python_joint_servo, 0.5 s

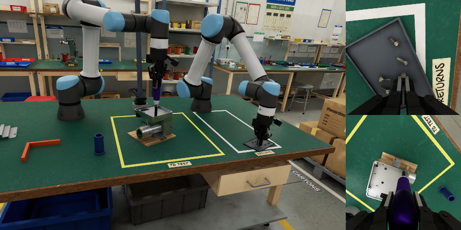R joints 32 8 89 96 90 -13, 451 -14 298, 0 0 -100, 71 -71 0, 34. L joints -21 23 113 137 90 -116, 609 486 28, 0 0 -100, 100 -9 0, 3. Camera 1445 -292 544, -88 32 -36, 32 95 7
right.servo_j([0.566, 0.138, 1.548, 1.681, 1.573, -0.220])
right.gripper.move(0.034)
left.servo_j([-0.363, 0.406, 1.980, 2.386, 1.572, -2.026])
left.gripper.move(0.003)

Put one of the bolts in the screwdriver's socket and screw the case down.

right.servo_j([0.565, 0.140, 1.563, 1.696, 1.574, -0.220])
right.gripper.move(0.024)
left.servo_j([-0.363, 0.407, 1.980, 2.388, 1.572, -2.026])
left.gripper.move(0.000)
